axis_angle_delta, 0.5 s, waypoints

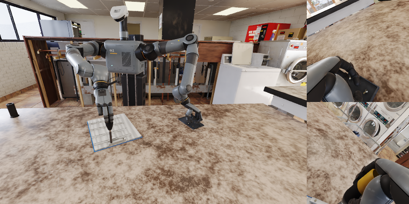R 639 183 921, 2 4 -100, 83 56 4, 27, tips 16 27 123, 26 70 125, 6 70 124, -14 42 56. L 326 581 780, 26 2 -97, 25 -97 5, 1, tips 17 -34 108, 25 -59 109, 6 -44 74, -13 -40 67. Base. Camera 1150 526 1245, -90 -23 -38, -26 97 2

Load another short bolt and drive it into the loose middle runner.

right position: -0.1 0.0 0.2; gripper: 1.1; thumb: 0.5 3.3 -1.3; index: 0.0 -1.7 -0.5; middle: -0.1 -1.6 -0.6; ring: 0.0 0.0 0.0
left position: -0.1 0.0 0.0; rotation: 0.43 -0.90 -0.08 0.1; gripper: 0.1; thumb: 0.0 0.0 0.0; index: 0.0 0.0 0.0; middle: 0.0 0.0 0.0; ring: 0.0 0.0 -0.1
